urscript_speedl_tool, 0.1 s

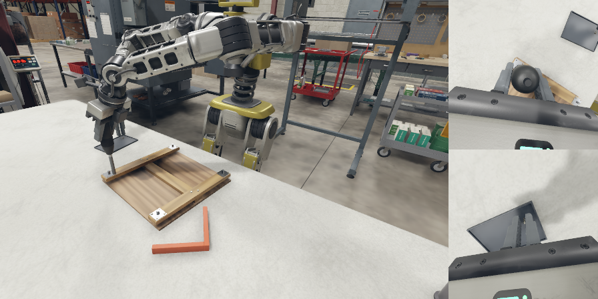R -441 451 940, 0 100 0, 65 0 76, 10. L -343 306 626, -41 90 15, 34 0 94, 36. Base. Camera 481, 2 48 88, 100 -4 0

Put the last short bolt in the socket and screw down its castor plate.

speedl(in_tool([0.000, 0.000, 0.000, 0.00, 0.00, 0.00]), a=5) # right
rq_move(232) # right
speedl(in_tool([0.007, 0.004, 0.004, 0.00, 0.00, 0.00]), a=5) # left
rq_move(195) # left
set_base([0.000, 0.000, 0.00])
